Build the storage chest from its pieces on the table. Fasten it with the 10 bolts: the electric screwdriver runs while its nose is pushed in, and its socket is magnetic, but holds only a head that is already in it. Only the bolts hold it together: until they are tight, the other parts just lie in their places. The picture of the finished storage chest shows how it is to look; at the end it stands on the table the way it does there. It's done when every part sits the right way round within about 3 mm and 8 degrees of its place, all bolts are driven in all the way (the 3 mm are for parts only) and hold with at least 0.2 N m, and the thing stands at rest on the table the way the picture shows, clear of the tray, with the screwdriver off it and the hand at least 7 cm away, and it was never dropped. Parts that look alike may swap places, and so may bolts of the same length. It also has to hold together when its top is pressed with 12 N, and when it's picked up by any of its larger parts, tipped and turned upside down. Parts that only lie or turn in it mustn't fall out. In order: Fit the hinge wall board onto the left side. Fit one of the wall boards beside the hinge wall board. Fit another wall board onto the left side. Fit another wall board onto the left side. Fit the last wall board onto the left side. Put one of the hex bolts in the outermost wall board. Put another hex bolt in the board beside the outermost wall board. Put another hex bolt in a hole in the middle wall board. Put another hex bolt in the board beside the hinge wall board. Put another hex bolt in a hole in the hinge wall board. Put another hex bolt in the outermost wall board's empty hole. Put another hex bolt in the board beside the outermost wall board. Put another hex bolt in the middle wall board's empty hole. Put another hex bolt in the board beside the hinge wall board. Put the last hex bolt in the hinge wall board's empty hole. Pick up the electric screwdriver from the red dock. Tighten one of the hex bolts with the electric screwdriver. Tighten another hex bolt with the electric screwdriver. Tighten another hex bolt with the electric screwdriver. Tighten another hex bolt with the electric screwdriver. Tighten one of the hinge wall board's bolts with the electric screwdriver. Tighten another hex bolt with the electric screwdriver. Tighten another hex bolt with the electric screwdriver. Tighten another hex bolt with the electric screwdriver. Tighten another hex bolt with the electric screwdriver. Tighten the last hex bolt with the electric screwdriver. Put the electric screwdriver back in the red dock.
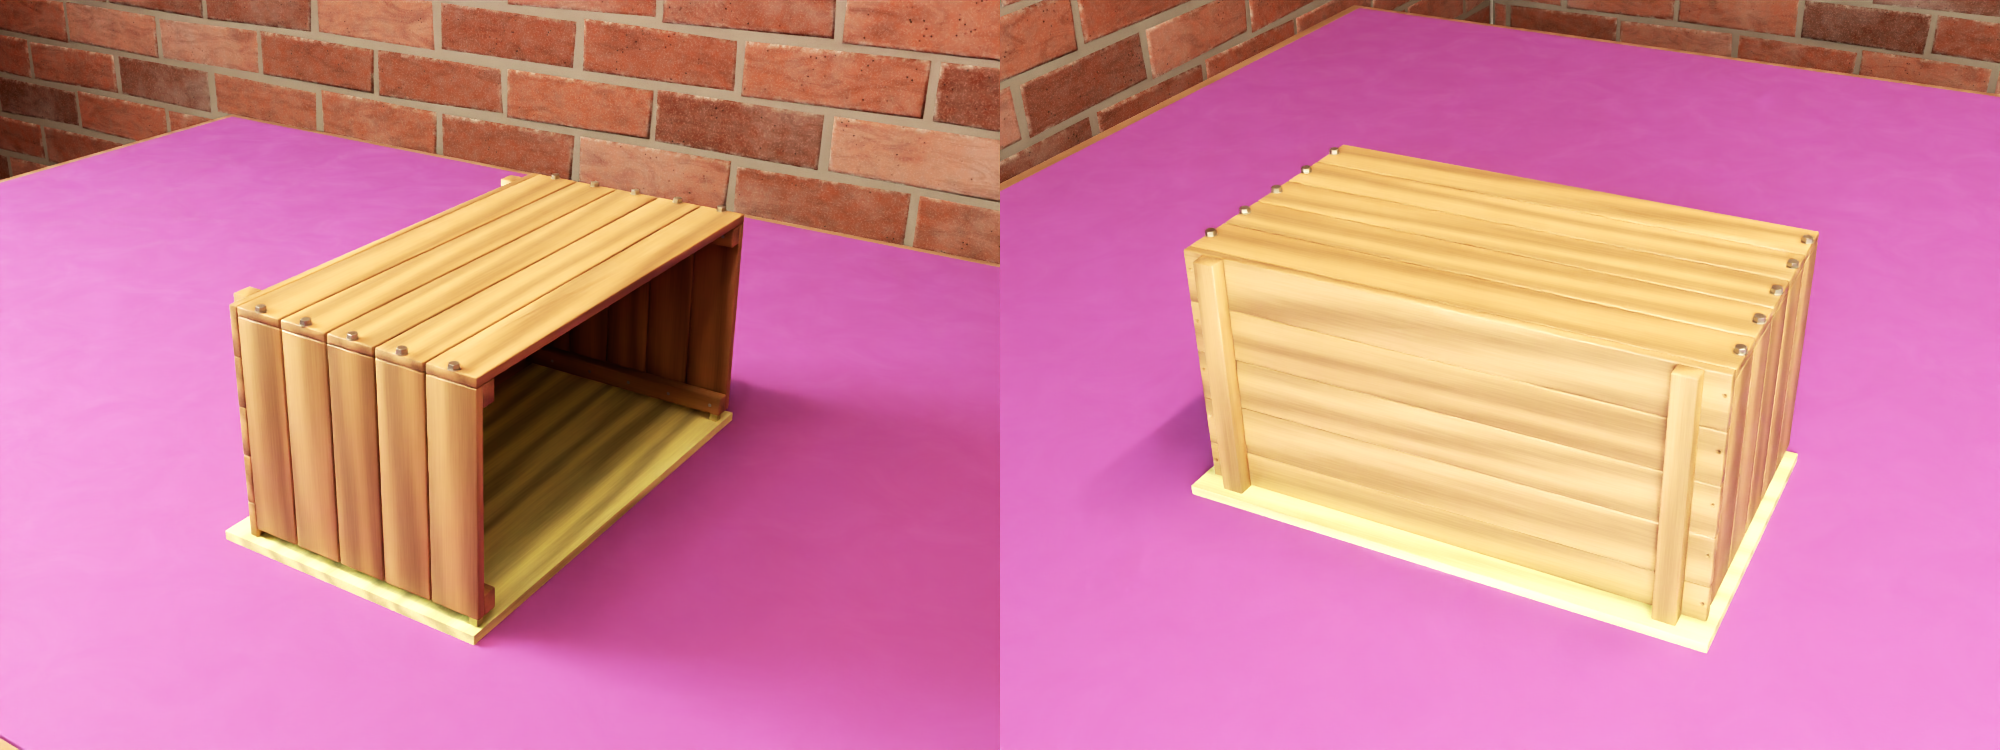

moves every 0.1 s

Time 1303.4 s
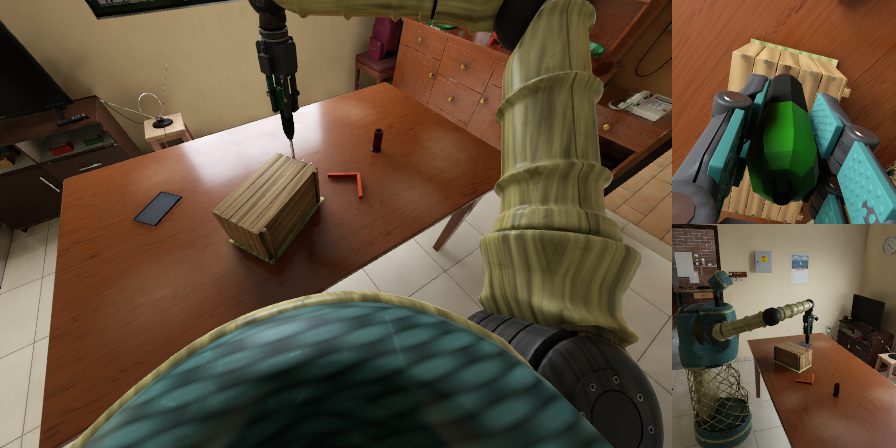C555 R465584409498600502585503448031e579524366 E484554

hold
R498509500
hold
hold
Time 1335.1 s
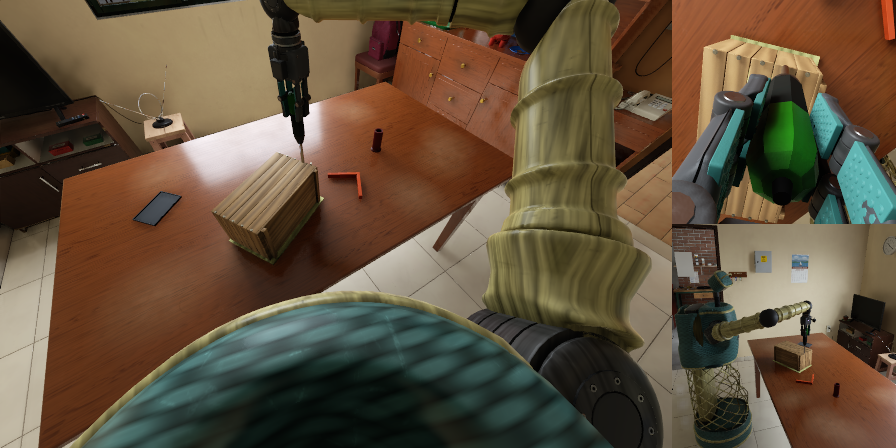C555 R473585405499600501585501448031e587525365 E483554

R500506500
hold
hold
hold
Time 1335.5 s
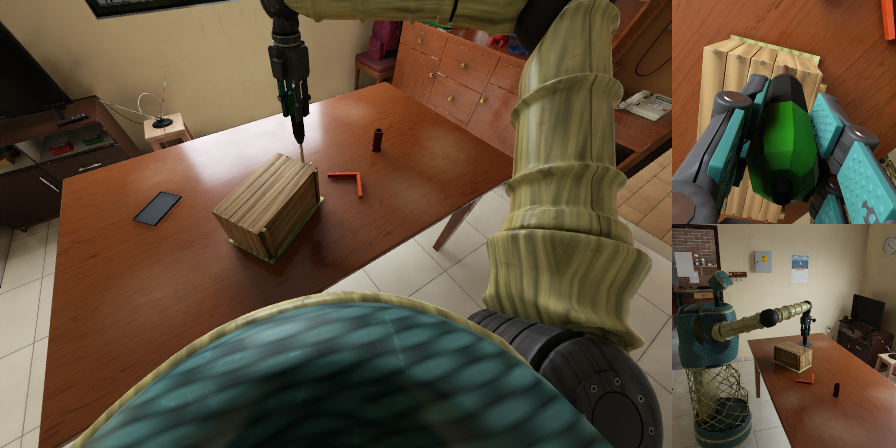C555 R473585405499600501585501448031e587525364 E483554

hold
hold
hold
hold
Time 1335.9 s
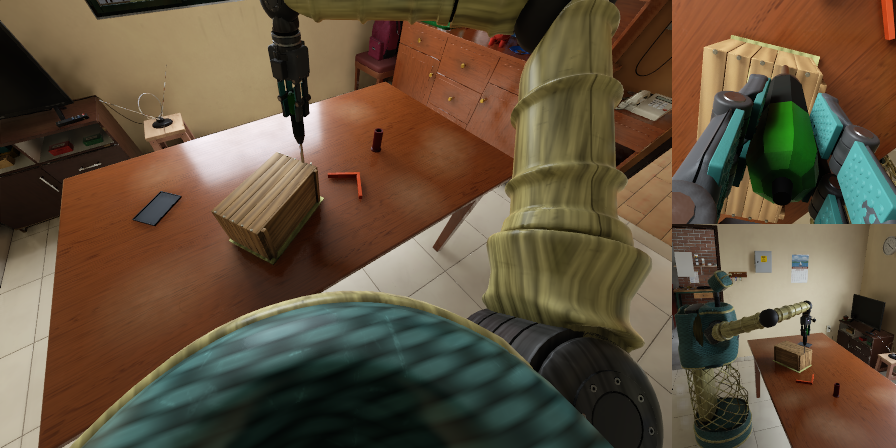C555 R473585405499600501585502448031e587525364 E483554

hold
R500501500
R500489500e499498500
R500481500
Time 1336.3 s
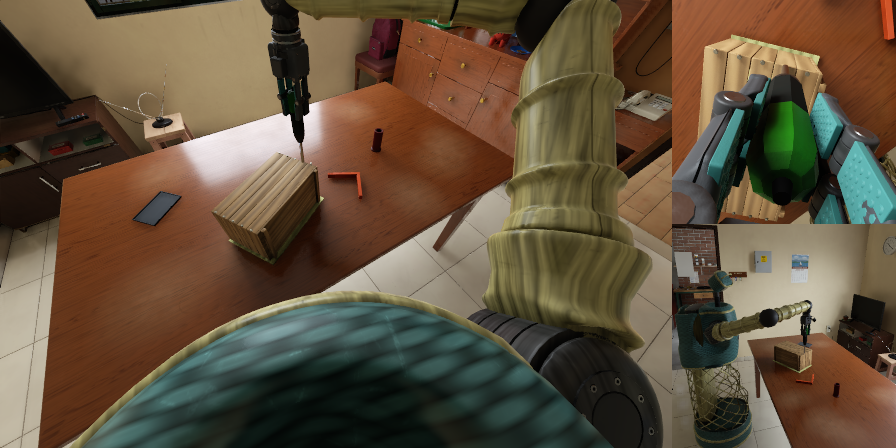C555 R473584405499600500585501448031e587524364 E483554

R500486499
hold
R499498499
hold
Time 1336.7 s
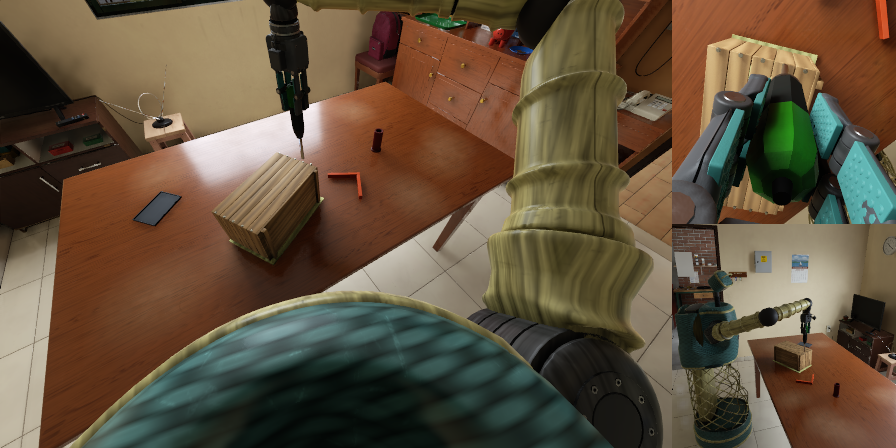C555 R473581405499600501585501448031e587523364 E484554

hold
hold
hold
hold
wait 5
